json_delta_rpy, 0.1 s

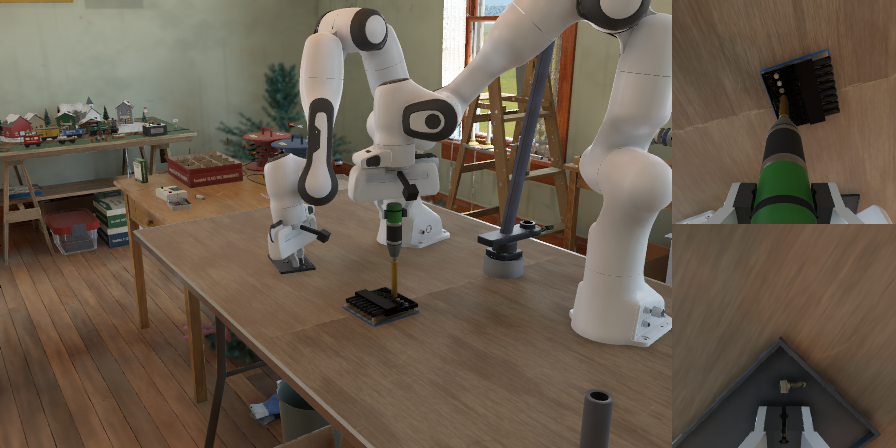R 424 -331 17, -9 15 -98, 85 53 0, 3. L 364 18 227, 0 1 -100, 96 -27 -1, 35. Camera 1202 1146 635, -50 -82 -30, -85 52 -2

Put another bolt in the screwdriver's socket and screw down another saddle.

{"right": {"grip": 0.00}, "left": {"grip": 0.00}}
